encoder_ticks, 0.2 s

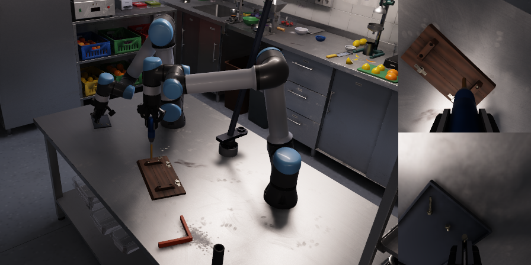R joints -41 7 142 165 98 23, 442 -614 805, 12 -28 -95, 90 43 -1, 2. L joints 40 14 85 101 91 65, 432 -63 1032, 2 0 -100, 43 -90 0, 32. Camera 1267 1269 1892, -56 -67 -50, -79 62 5
1585,2131,3662,3922,3161,2308,2,2503,2208,3020,3193,3081,2792,32

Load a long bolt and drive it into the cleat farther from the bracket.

1649,2098,3628,3784,3187,2338,0,2503,2208,3019,3194,3079,2650,23
